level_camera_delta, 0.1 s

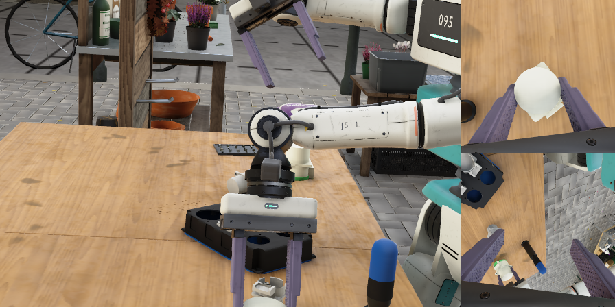R 133 236 1438, 42 76 -49, 81 -56 -17, 100. L 74 500 944, 0 91 -41, -100 -4 -9, 60. Base. Camera 1363, 2 27 96, 100 -6 0

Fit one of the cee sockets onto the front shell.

R500500500 L503478518501500511490 B500500500
